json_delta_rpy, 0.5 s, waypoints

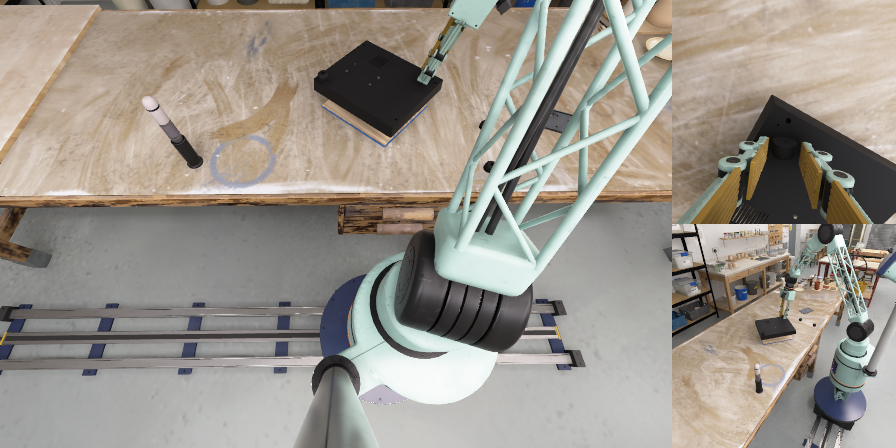R 588 -394 138, 17 17 -97, -70 71 0, 45. Base. Head -26 65. Camera 34 184 653, 38 -19 -91, -44 -90 0

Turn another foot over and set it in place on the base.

{"arm": {"position": {"x": 10.8, "y": 10.2, "z": -3.8}, "rotation": {"roll": -23.5, "pitch": 21.9, "yaw": -4.8}}}
